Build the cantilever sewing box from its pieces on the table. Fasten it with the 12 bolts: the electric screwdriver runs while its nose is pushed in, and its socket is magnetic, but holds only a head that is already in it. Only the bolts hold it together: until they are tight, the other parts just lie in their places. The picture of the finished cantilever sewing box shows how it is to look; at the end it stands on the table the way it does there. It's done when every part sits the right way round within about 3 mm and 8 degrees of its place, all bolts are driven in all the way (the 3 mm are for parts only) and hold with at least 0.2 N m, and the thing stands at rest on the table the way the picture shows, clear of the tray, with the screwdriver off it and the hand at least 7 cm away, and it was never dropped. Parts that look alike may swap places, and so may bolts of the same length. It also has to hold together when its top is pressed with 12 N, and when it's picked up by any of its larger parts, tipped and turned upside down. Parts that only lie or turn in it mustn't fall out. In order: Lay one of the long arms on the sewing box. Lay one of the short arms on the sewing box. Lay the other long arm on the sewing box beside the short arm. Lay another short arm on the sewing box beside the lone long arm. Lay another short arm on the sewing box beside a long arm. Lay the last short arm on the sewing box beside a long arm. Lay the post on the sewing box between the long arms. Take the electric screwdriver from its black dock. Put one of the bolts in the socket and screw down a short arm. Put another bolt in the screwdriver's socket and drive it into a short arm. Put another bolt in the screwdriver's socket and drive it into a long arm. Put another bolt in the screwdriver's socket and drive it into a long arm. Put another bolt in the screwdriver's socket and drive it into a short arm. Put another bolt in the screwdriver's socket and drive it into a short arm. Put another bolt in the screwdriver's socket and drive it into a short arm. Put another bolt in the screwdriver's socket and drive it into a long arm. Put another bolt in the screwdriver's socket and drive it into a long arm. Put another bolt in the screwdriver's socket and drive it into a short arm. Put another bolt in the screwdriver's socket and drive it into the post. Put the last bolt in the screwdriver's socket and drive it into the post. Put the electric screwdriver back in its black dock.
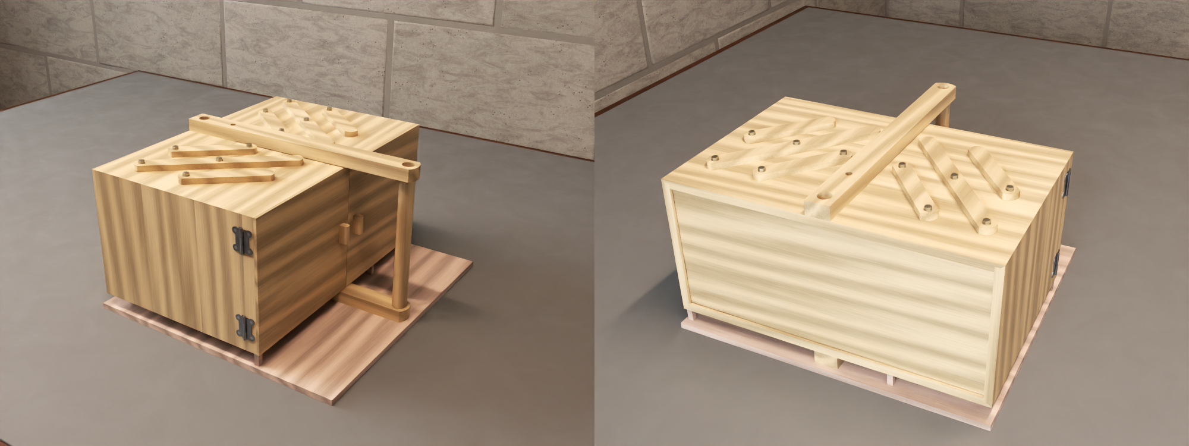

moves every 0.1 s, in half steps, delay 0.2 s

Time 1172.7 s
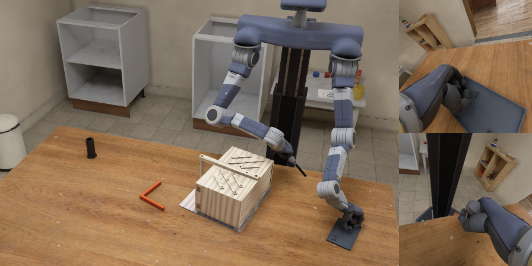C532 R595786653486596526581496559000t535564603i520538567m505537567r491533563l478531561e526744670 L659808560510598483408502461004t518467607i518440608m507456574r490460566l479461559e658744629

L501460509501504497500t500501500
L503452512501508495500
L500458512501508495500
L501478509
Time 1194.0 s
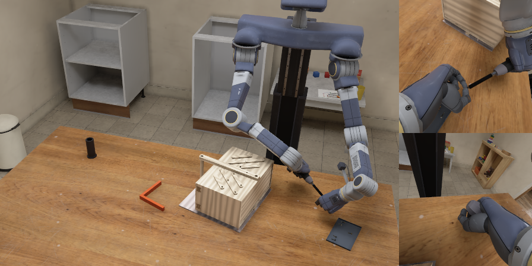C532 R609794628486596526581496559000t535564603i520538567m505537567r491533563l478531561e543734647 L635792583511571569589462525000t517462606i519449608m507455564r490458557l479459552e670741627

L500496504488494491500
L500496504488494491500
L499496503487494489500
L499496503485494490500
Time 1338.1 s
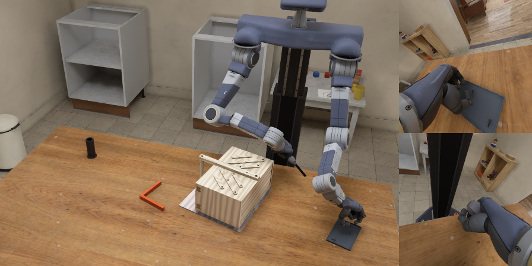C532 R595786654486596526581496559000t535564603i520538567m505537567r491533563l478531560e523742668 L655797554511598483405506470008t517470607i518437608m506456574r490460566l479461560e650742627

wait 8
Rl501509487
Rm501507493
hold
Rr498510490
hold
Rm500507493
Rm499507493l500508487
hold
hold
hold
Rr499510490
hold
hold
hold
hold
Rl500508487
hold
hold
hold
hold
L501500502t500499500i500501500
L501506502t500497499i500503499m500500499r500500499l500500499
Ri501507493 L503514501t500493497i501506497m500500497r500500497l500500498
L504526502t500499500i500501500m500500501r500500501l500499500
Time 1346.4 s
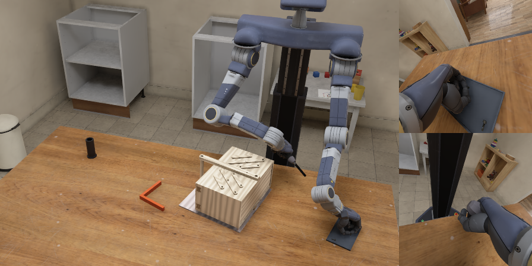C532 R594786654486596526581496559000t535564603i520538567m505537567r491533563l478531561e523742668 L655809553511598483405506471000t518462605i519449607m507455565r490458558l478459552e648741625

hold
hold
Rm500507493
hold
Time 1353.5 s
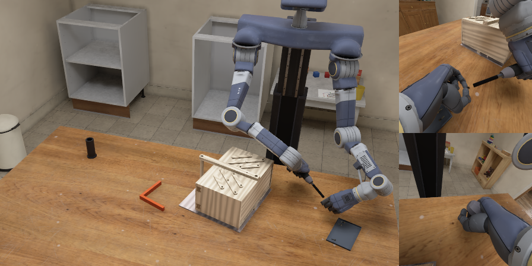C532 R609794628487596526581496559000t535564603i520538567m505537567r491533563l478531561e542733646 L636792581469578555587500549000t518462606i520450608m507455565r490458558l478459552e665748638

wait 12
Rl501509486
Ri500507493
hold
hold
hold
L498498504501504497500
Rl500508487 L495494507504510491500
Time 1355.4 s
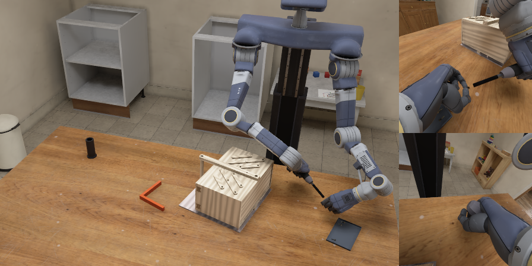C532 R609794628487596526581496559000t535564603i520539567m505537567r491533563l479531561e542733646 L636792581469578555587500549000t518462606i519449608m507455565r490458558l478459552e665748638

L492492509507514489500e506492483
Ri501506492 L492490509507514489500
L496492509505510493500
L495494507
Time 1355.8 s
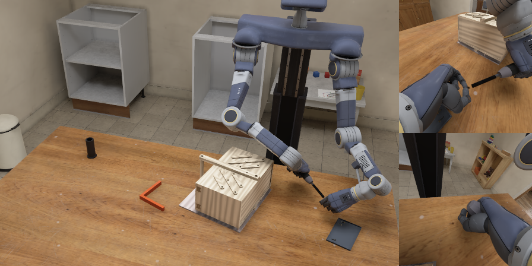C532 R609794628487596526581496559000t535564603i520539567m505537567r491533563l478531561e542733646 L635792582478577560590492542000t518462606i519449608m507455565r490458558l478459552e666747635

Rr498510490 L497498506
L497500506
hold
L496500505
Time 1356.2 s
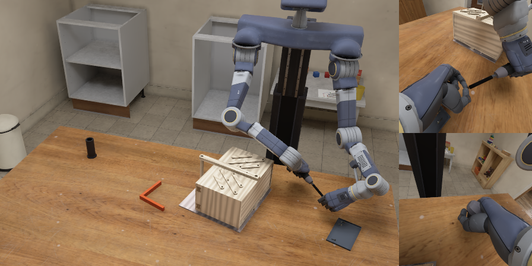C532 R609793628487596526581496559000t535564603i520538567m505537567r490533563l478531561e542733646 L634791583482577562591490539000t518462606i519449608m507455565r490458558l478459552e666747636

L496500505498500497500
Rr499510490 L498498504494498494500
Rl500508487 L499496505492496493500
L499496505488494491500
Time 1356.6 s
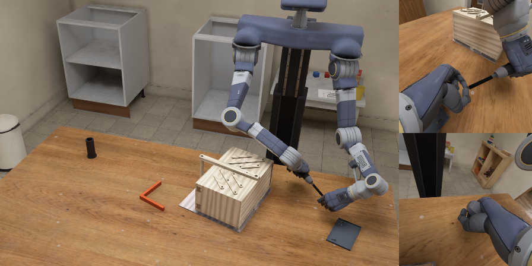C532 R609794628487596525581496559000t535564603i520538567m505537567r490533563l478531561e541733646 L634791583483578561591489539000t518462606i519449608m507455565r490458558l478459552e665748637

L500496504487494489500t501496498
L500496504488494491500
L499496505486492492500
L498496504486492492500
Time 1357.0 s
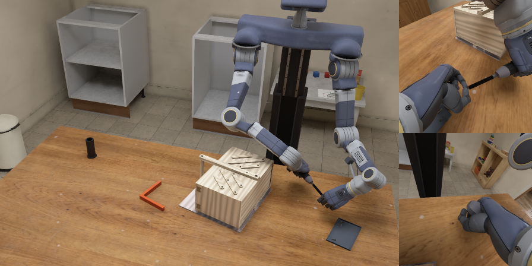C532 R609793628487596525581496559000t535564603i520538567m505537567r491533563l478531561e541733646 L634791583486584553589486544000t517462606i519449608m507455565r490458558l478459552e664750642

L499498505491496496500
L499500503494498501500t501495497
L499500503497500499500
L499498503504502491500
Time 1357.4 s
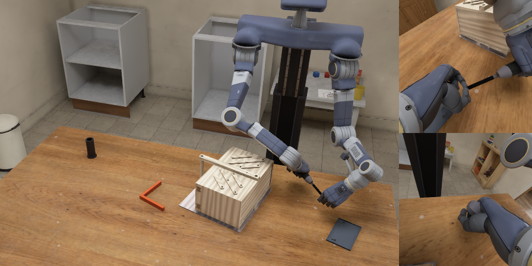C532 R609794628487596525581496559000t535564603i520538567m505537567r491533563l478531561e542733646 L634791583487588545586487550000t518462606i519449608m507455565r490458558l478459552e663752647

L498498501506502490500
L498498501503502494500i501504498
L500498500t501496498
L503500498499500503500
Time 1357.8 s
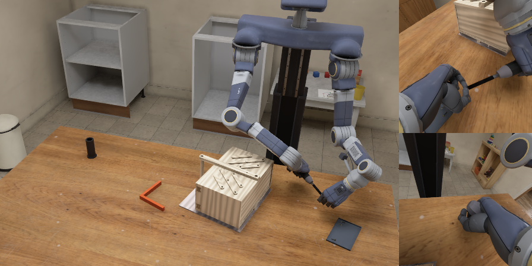C532 R609793628486596526581496559000t535564603i520538567m505537567r491533563l478531561e542733646 L635791583491588547586482549000t518461605i519449608m507455565r490458558l478459552e664752645

L504500495496498505500
L504500495496498505500
L502500499498498504500
hold
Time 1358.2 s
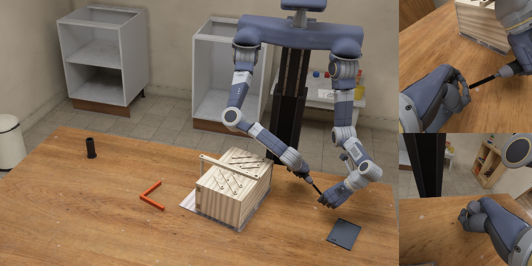C532 R609794628486596526581496559000t535564603i520538567m505537567r491533563l478531561e542733646 L635791582490588546586484549000t518462605i519449609m507455565r490458558l478459552e664751645

Rm500507493
hold
hold
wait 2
Rr499510491
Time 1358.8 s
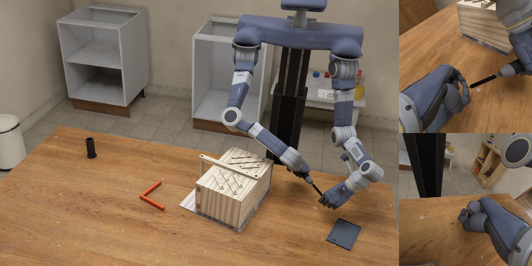C532 R609794628486596526581496559000t535564603i520538567m505537567r491533563l478531561e542733646 L635791582489588545586485550000t518462606i519449609m507455565r490458558l478459552e664751645

hold
hold
hold
hold
hold
hold
hold
hold
hold
Rr499510490
hold
hold
hold
Lt500496498
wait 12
Ri501507493
hold
hold
hold
Li500504497
hold
hold
hold
hold
hold
hold
hold
Ri501506492
hold
hold
hold
Ri500507492
hold
hold
Li501505497
hold
hold
Rl501509486
hold
hold
hold
Lt500497499i501504498
Lt500499499i500501499
Rl500508487 Lt500501500i500499500
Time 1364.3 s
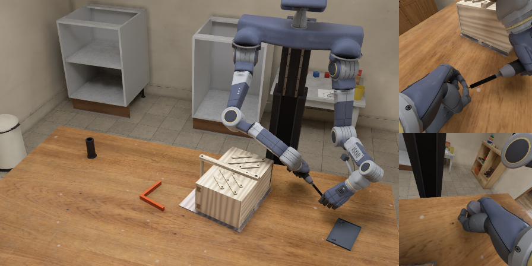C532 R609794628486596526581496559000t535564603i520538567m505537567r491533563l479531561e542733646 L635791582489588546586485550000t518462606i519449608m507455565r490458558l478459552e664751645

Lt500502500i499498500
Lt500504500i499496500
Lt500506500i499491500m500500502r500500502l500501502
Lt500503501m500499504r500500504l500501504
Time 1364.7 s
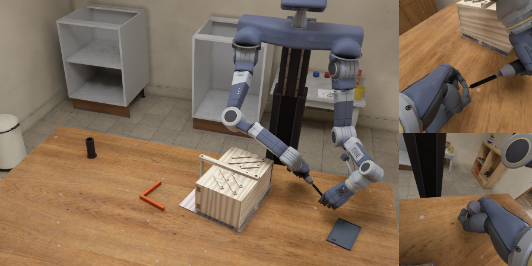C532 R609793628486596526581496559000t535564603i520538567m505537567r491533563l478531561e542733646 L635791582489588545586485550000t518463606i519447608m507455565r490458558l478459552e664751645

Lm500501506r500501503
Ri501506492 Lm499501507r500500502l500500503
L500496500r500500502
L501494497r500500502l500500502
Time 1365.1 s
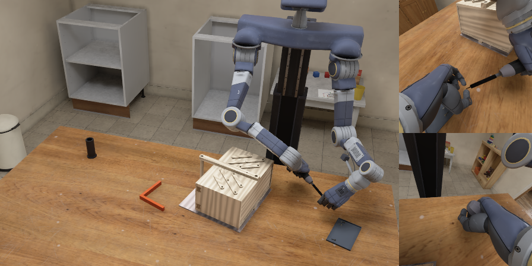C532 R609794628487596526581496559000t535564603i520538567m505537567r491533563l478531561e542733646 L635791582489588546586485550004t518467606i518439608m507456570r490459561l478460556e664751645

R498496504 L500492496r500500502
R495494507 L500488493498502501500i500501499m500500501r500500502
R492490514500502500500 L501484490495502503500r500500502
R490484519502504499500l500508487 L499482487493502504500l501501501
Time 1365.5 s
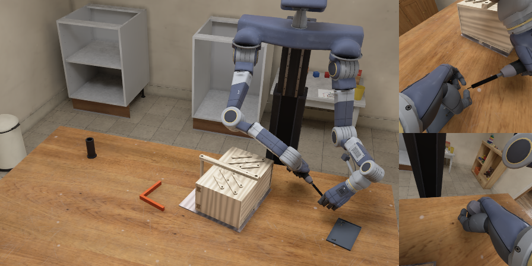C532 R609793628487596526581496559000t535564603i520538567m506537567r491533563l478531561e541733646 L635790581489588546586485550004t518467607i518439609m506456573r490459563l478460558e664751644

R492470518503510498500 L499482487492502507500r500501501
R492454514507518500500 L502486487491502508500
R498438508512526500500 L506492490491500508500r500501501
R504426502516532500500e476496507 L508496493493500508500l500500501
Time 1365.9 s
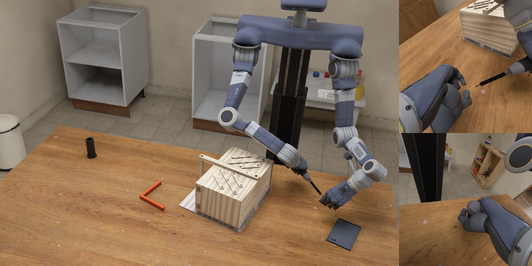C532 R608790631488595528583494555000t535564603i520538567m506537567r491533563l478531561e538734649 L636787578486590542587490549004t518467607i518439608m506457574r490459565l478460559e665750642

R504416495520538498500 L509500499495500507500
R503410489524542498500 L509502504497500506500
R501410486526542497500 L507502505
R498412485524540498500e481494504 L505500504
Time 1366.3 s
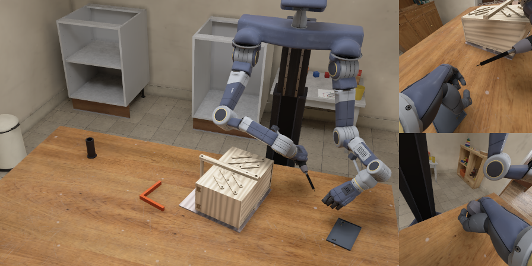C532 R608774632496591542594489532000t535564603i520538567m506537567r491533563l478531561e532735651 L637786575481591537587498549004t518467607i518439608m506457574r490460566l478461560e665750642

R494416482526538497500
R491420480528538496500
R487422478528538496500
R484424477528536496500e479496508
